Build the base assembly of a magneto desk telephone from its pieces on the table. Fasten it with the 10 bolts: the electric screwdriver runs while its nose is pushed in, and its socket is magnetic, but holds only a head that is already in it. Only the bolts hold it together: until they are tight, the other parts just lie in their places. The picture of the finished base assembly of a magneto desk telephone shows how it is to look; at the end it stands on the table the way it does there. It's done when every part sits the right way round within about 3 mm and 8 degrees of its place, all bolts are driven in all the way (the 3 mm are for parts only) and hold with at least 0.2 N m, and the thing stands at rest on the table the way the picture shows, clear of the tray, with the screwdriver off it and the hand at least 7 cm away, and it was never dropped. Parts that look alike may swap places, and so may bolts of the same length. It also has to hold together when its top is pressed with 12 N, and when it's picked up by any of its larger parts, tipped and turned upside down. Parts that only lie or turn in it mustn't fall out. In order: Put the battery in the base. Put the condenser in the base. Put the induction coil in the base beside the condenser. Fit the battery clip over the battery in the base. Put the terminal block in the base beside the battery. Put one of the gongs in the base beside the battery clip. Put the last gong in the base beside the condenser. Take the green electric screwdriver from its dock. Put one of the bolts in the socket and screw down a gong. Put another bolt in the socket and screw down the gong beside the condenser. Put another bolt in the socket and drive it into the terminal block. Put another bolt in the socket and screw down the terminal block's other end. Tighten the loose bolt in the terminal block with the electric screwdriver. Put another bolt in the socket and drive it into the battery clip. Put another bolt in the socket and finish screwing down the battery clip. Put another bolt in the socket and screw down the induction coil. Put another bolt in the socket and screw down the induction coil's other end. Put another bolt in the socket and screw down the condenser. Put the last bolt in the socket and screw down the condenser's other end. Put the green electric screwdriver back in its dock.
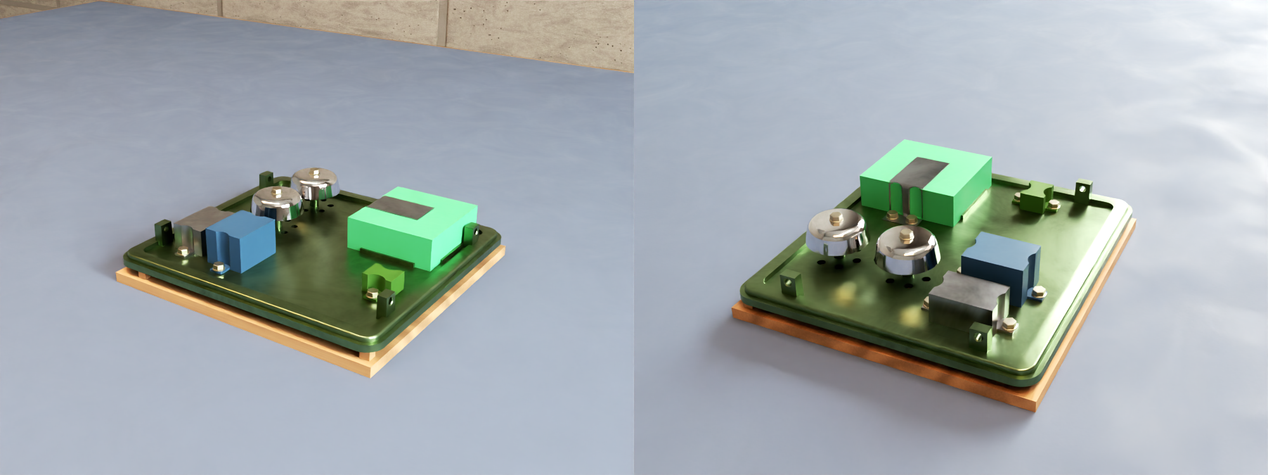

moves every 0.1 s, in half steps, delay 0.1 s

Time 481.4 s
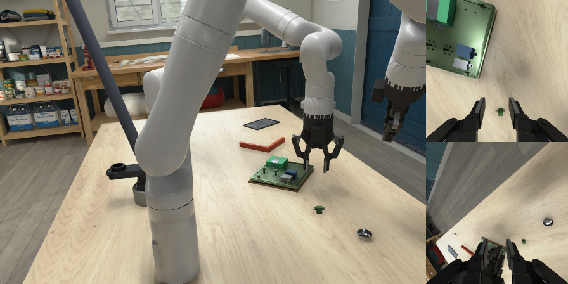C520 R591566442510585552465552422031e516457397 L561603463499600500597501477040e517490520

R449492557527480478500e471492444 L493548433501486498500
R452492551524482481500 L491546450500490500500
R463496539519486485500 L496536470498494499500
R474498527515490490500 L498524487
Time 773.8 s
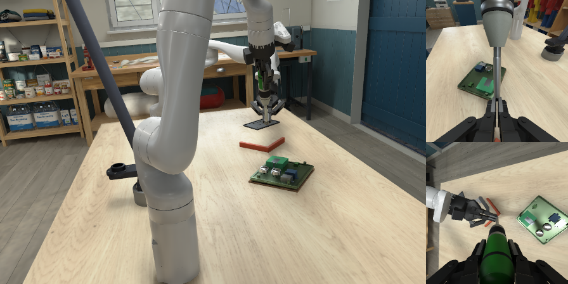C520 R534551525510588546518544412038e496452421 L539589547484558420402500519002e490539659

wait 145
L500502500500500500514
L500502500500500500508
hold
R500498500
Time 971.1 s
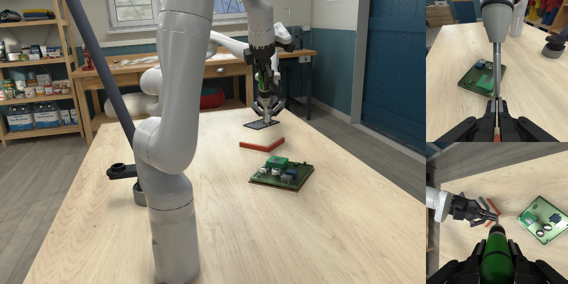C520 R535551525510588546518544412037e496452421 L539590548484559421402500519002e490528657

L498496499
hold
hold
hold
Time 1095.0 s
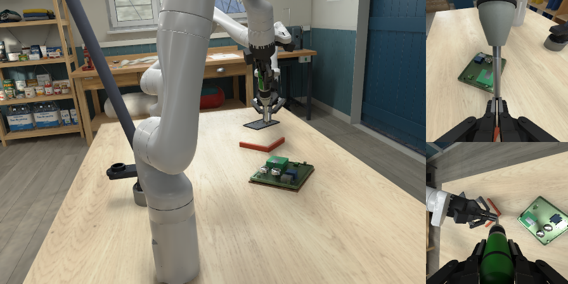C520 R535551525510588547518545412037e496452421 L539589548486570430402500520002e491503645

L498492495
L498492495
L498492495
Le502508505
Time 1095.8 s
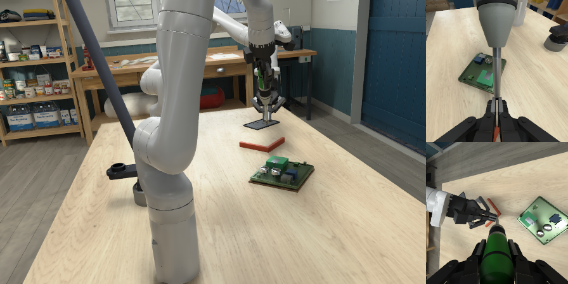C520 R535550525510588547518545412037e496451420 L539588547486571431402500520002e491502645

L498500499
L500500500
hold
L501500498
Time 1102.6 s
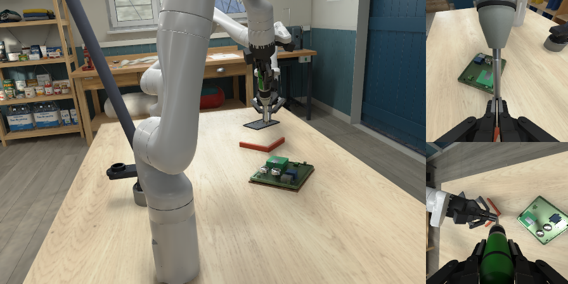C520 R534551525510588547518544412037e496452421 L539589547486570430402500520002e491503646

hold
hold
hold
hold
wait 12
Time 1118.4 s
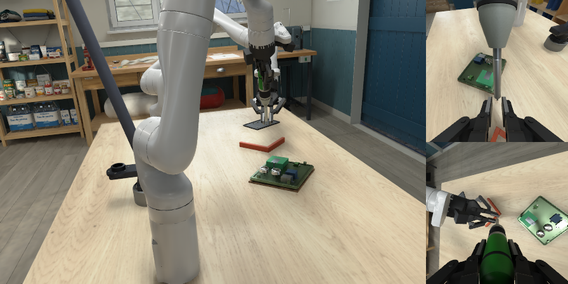C520 R534551525509588547518545412037e497452421 L539589547486570430402500520021e491504646

hold
hold
hold
L501498503
L502496505
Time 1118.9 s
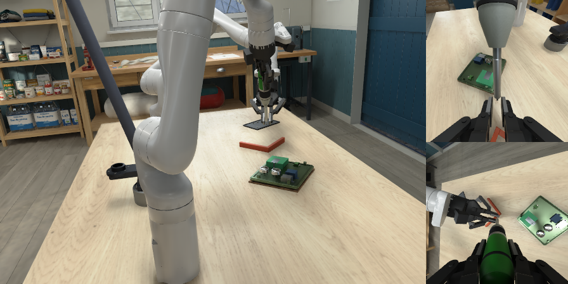C520 R534551525509588547518545412037e497452421 L539589547486570430402500520014e491504646

R506494497497500501500 L505496507
R513490493495500502500 L507496508497500501500
R526488485487500502500 L510502494495500502500
R537490474480500503500 L515510476492500502494
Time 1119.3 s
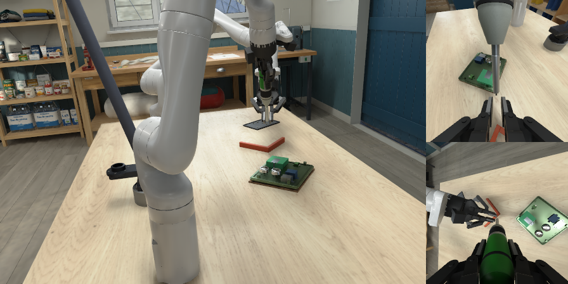C520 R536550524509589545518543412037e497452421 L540588549486570430402500520014e491504646

R550500466475500505500 L515522447487500502500
R557516462469500506500 L518534428486498501500
R558544468467502507500 L510544417485500503500
R552564480468500505500 L508550422487500502500
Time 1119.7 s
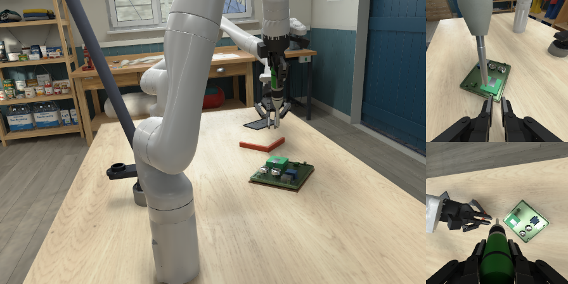C520 R547552517505597525517524404037e507458431 L544594537485562423402500520010e502516645

R540574492470500504500 L505554439487498502500
R530574500475500505500 L506552455490498501500
R519562503482500504500 L506546476
R511548501487500502500 L503536486496500500500
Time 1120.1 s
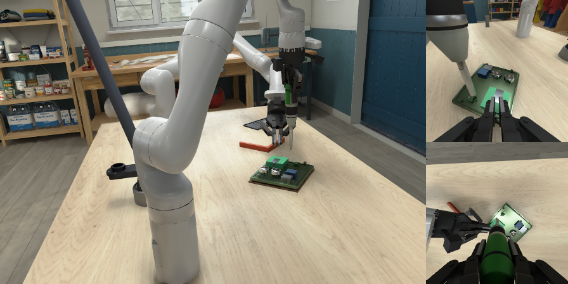C520 R555567515501600505516505401037e517468446 L545605525483556419402500520006e511529644

R506526501494500499500 L503528495
R502514501 L503524499
R500504500 L503514499501498498500
L502512501
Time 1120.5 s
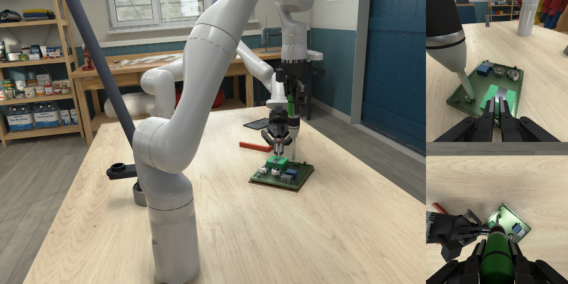C520 R556572515501600501516501401037e518471448 L545610524483554418402500520006e512534644

L500506500
L500508500
hold
hold
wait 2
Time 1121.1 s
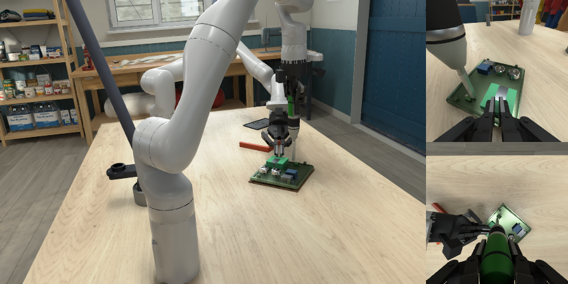C520 R556573515501600501516501401037e518471448 L546611524484554418402500519006e512534644

hold
hold
hold
hold
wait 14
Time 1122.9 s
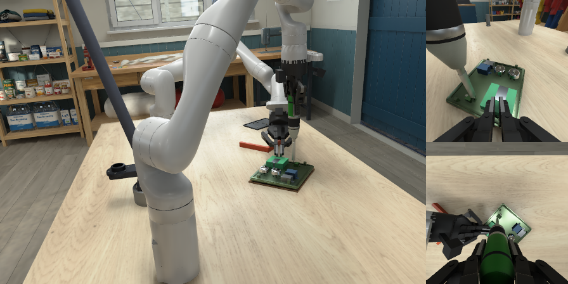C520 R556573515501600501516501401037e518470448 L546611524484554418402500519006e512535644

hold
hold
hold
hold
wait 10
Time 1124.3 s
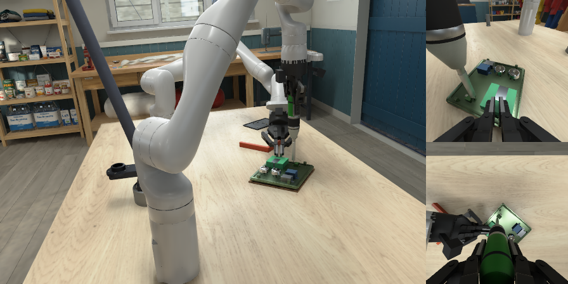C520 R556573515501600501516501401037e518470448 L546611524484554418402500519006e512535644

hold
hold
hold
hold
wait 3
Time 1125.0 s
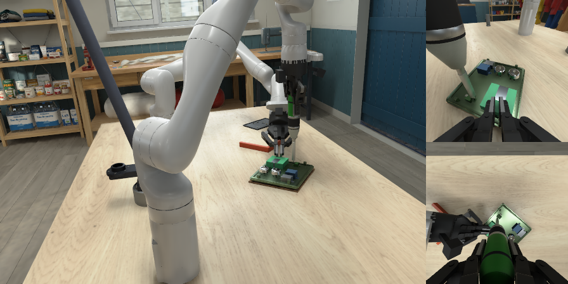C520 R556573515501600501516501401037e518470448 L546611524484554418402500519006e512535644

hold
hold
hold
hold
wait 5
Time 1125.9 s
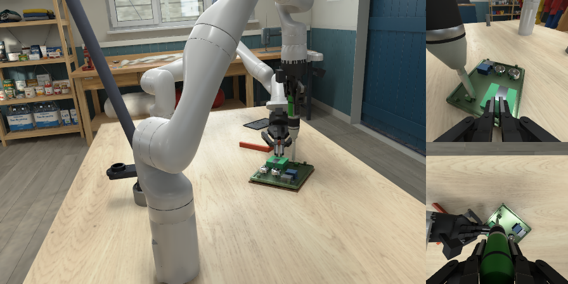C520 R556573515501600501516501401037e518470448 L546611524484554418402500519006e512535644

hold
hold
hold
hold
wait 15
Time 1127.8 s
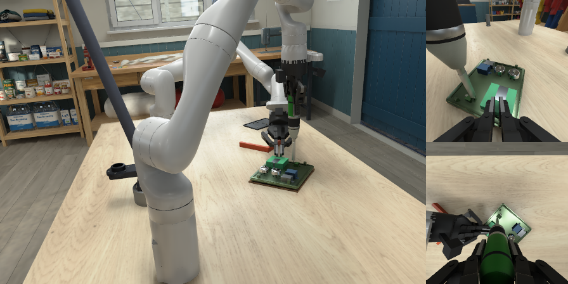C520 R556573515501600501516501401037e518470448 L546611524484554418402500519006e512535644

hold
hold
hold
hold
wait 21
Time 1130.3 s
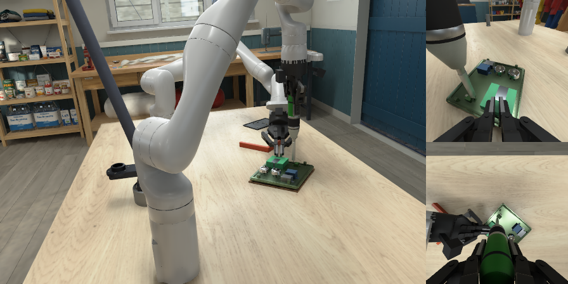C520 R556573515501600501516501401037e518470448 L546611524484554418402500519006e512535644

hold
hold
hold
hold
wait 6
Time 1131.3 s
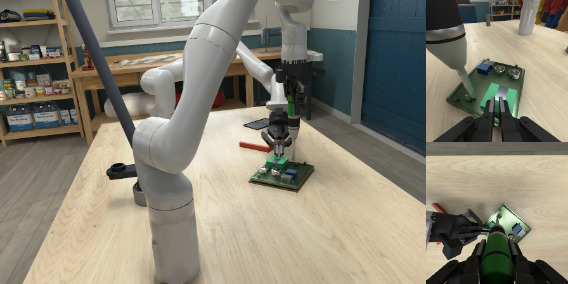C520 R556573515501600501516501401037e518470448 L546611524484554418402500519006e512535644

hold
hold
hold
hold
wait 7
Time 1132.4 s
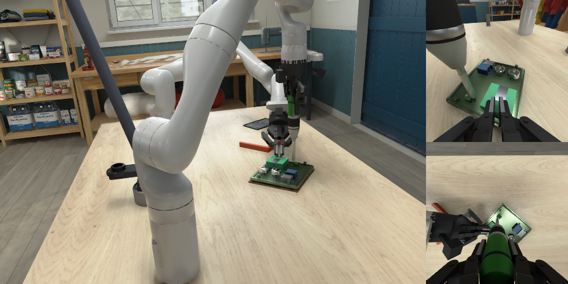C520 R556573515501600501516501401037e518470448 L546611524484554418402500519006e512535644

hold
hold
hold
hold
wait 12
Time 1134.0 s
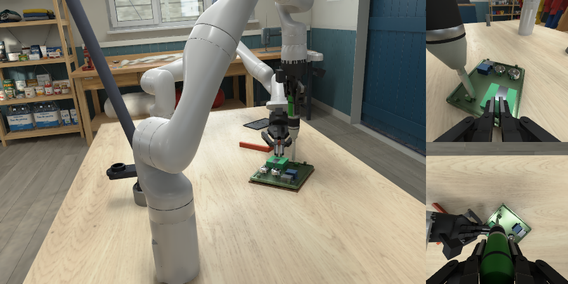C520 R556573515501600501516501401037e518470448 L546611524484554418402500519006e512535644

hold
hold
hold
hold
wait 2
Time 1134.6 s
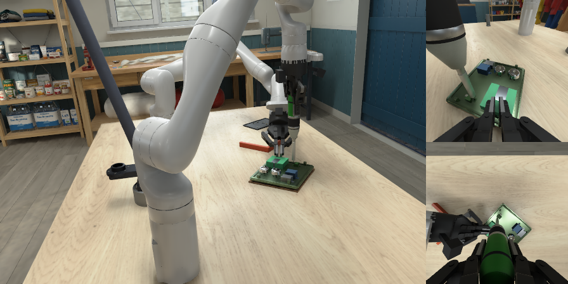C520 R556573515501600501516501401037e518470448 L546611524484554418402500519006e512535644

hold
hold
hold
hold
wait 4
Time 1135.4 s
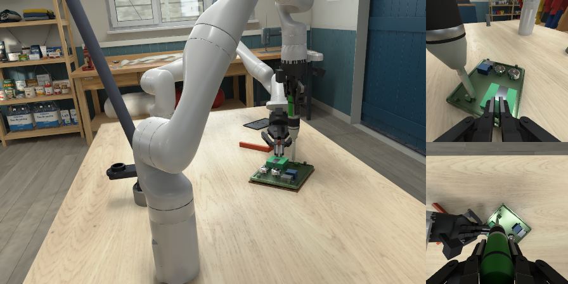C520 R556573515501600501516501401037e518470448 L546611524484554418402500519006e512535644

hold
hold
hold
hold
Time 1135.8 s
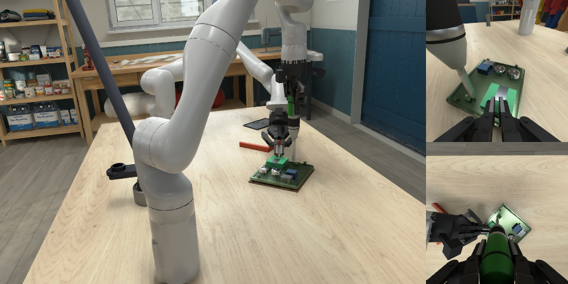C520 R556573515501600501516501401037e518470448 L546611524484554418402500519006e512535644

hold
hold
hold
hold
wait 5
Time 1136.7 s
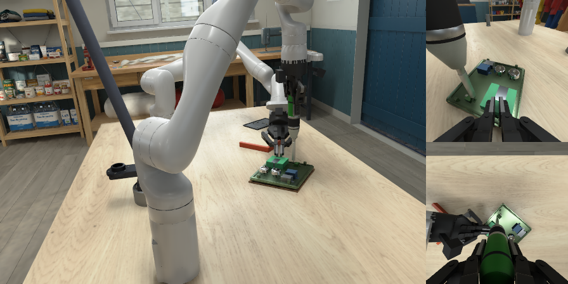C520 R556573515501600501516501401037e518470448 L546611524484554418402500519006e512535644

hold
hold
hold
hold
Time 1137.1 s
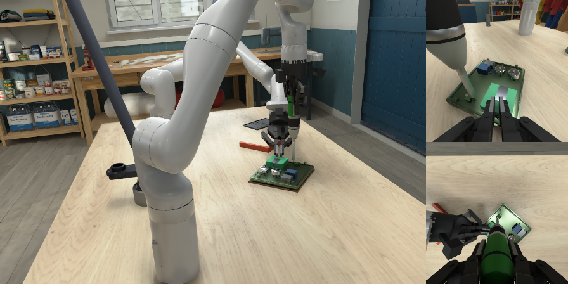C520 R556573515501600501516501401037e518470448 L546611524484554418402500519006e512535644

hold
hold
hold
hold
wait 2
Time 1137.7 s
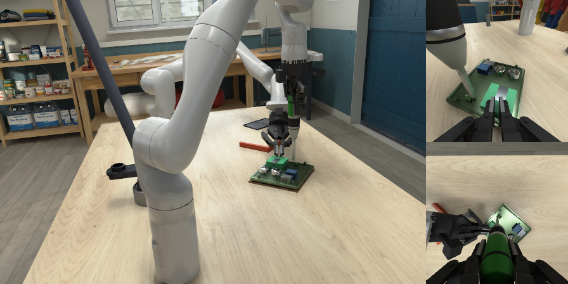C520 R556573515501600501516501401037e518470448 L546611524484554418402500519006e512535644

hold
hold
hold
hold
hold
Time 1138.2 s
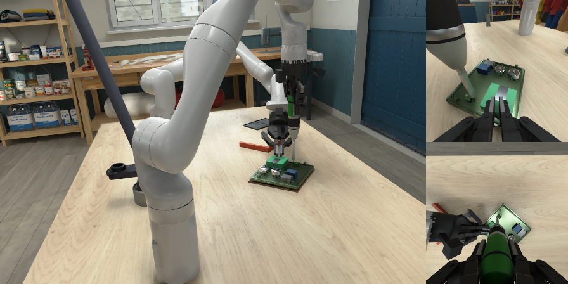C520 R556573515501600501516501401037e518470448 L546611524484554418402500519006e512535644

hold
hold
hold
hold
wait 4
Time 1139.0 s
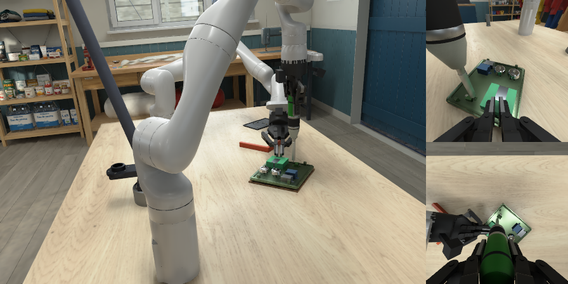C520 R556573515501600501516501401037e518470448 L546611524484554418402500519006e512535644

hold
hold
hold
hold
hold
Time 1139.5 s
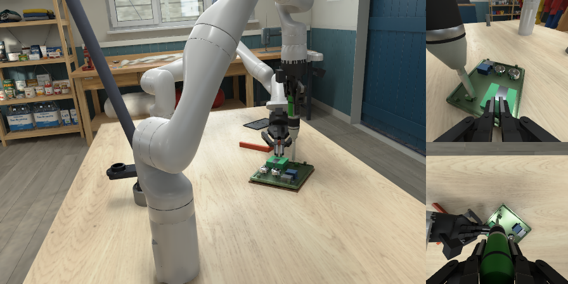C520 R556573515501600501516501401037e518470448 L546611524484554418402500519006e512535644

hold
hold
hold
hold
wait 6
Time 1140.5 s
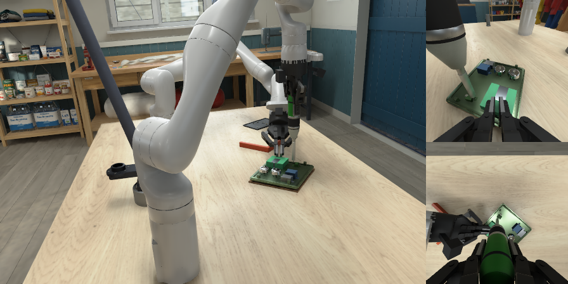C520 R556573515501600501516501401037e518470448 L546611524484554418402500519006e512535644

hold
hold
hold
hold
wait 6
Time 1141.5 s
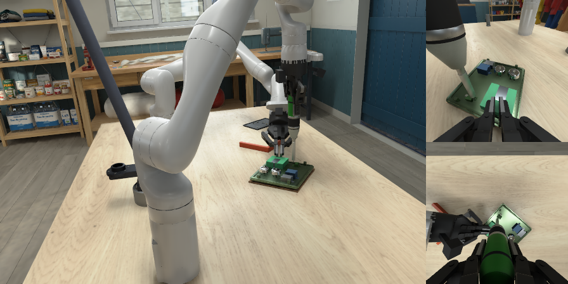C520 R556573515501600501516501401037e518470448 L546611524484554418402500519006e512535644

R500500500
R500502500
R500504500
R500506500
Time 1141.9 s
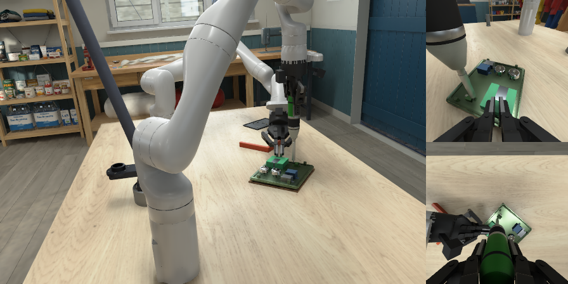C520 R556573515501600501516501401037e518471448 L546611524484554418402500519006e512535644

R501506498
R501506498
R501504498
R501504498
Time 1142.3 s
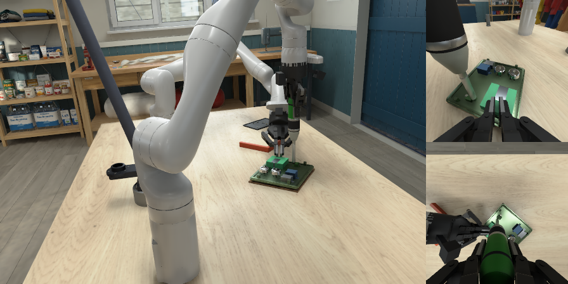C520 R556575515501600501516501401037e519471449 L546611524484554418402500519006e512535644

R500504500
hold
R499504502
hold
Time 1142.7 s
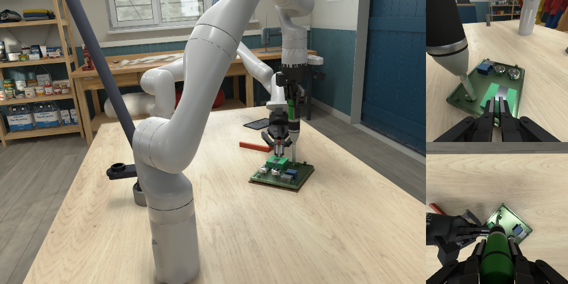C520 R556575515501600501516501401037e519471449 L546611524484554418402500519006e512535644

R500506500
hold
hold
hold
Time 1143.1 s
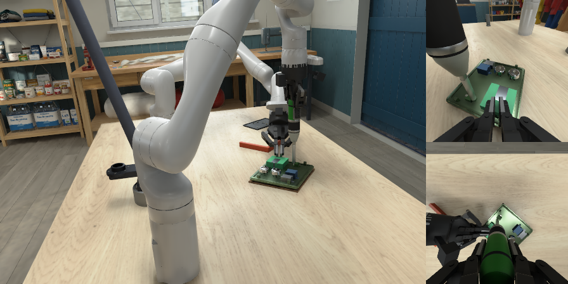C520 R556575515501600501516501401037e519471449 L546611524484554418402500519006e512535644

hold
hold
R500504500
R500504500
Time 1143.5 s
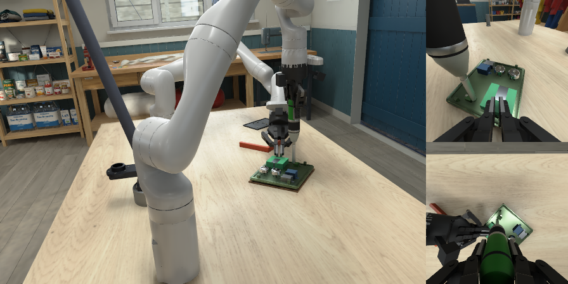C520 R556575515501600501516501401037e519471449 L546611524484554418402500519006e512535644

hold
hold
hold
hold
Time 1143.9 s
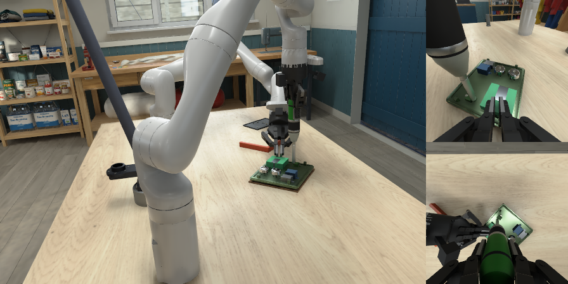C520 R556575515501600501516501401037e519471449 L546611524484554418402500519006e512535644

hold
hold
hold
hold
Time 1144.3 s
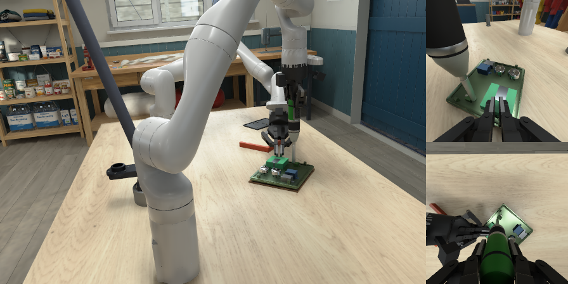C520 R556575515501600501516501401037e519471449 L546611524484554418402500519006e512535644

hold
hold
hold
hold
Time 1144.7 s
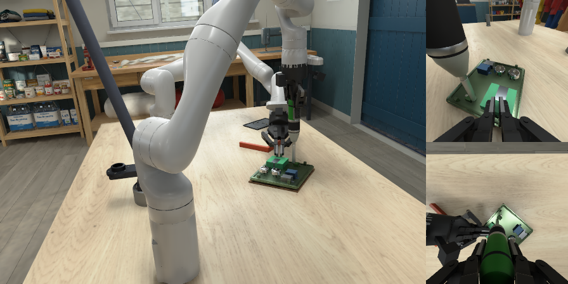C520 R556575515501600501516501401037e519471449 L546611524484554418402500519006e512535644

hold
hold
hold
hold
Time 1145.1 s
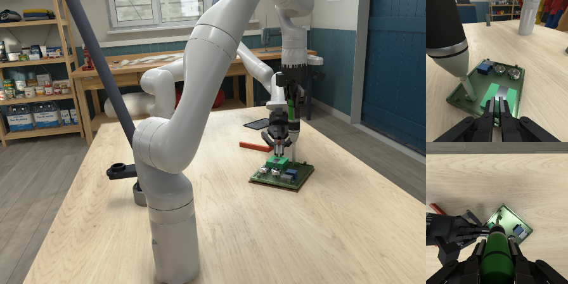C520 R556575515501600501516501401037e519471449 L546611524484554418402500519006e512535644

hold
hold
hold
hold
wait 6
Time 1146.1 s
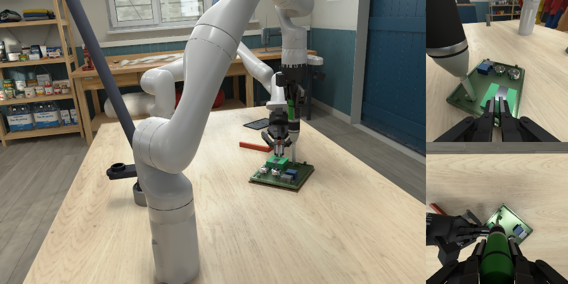C520 R556575515501600501516501401037e519471449 L546611524484554418402500519006e512535644

hold
hold
hold
hold
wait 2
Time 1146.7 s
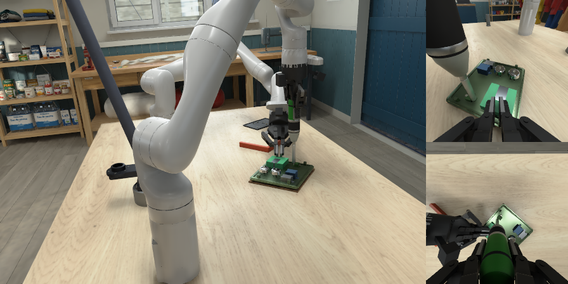C520 R556575515501600501516501401037e519471449 L546611524484554418402500519006e512535644

hold
hold
hold
hold
hold
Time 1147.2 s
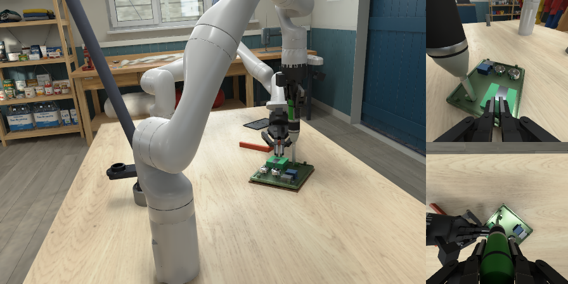C520 R556575515501600501516501401037e519471449 L546611524484554418402500519006e512535644

hold
hold
hold
hold
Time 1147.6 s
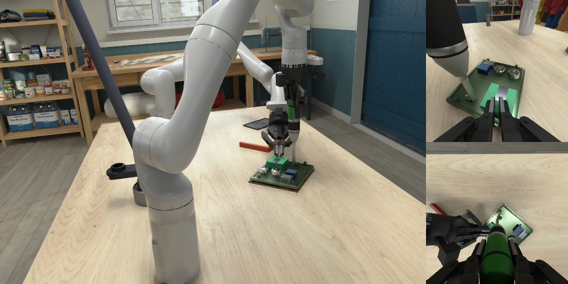C520 R556575515501600501516501401037e519471449 L546611524484554418402500519006e512535644

hold
hold
hold
hold
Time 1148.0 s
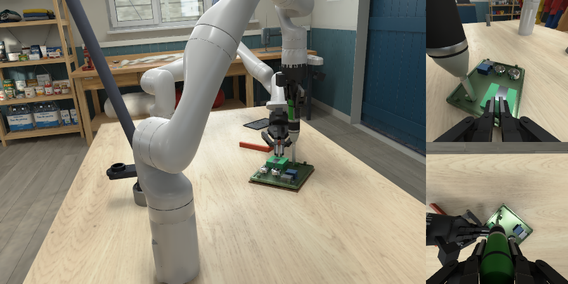C520 R556575515501600501516501401037e519471449 L546611524484554418402500519006e512535644

hold
hold
hold
hold
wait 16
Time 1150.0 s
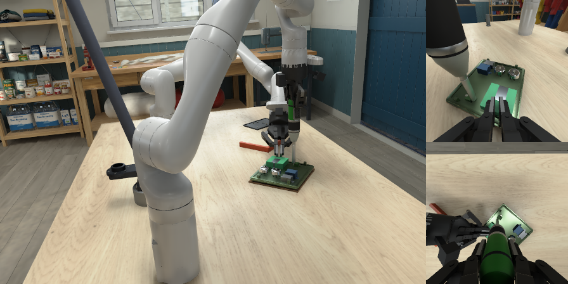C520 R556576515501600501516501401037e519471449 L546611524484554418402500519006e512535644

hold
hold
hold
hold
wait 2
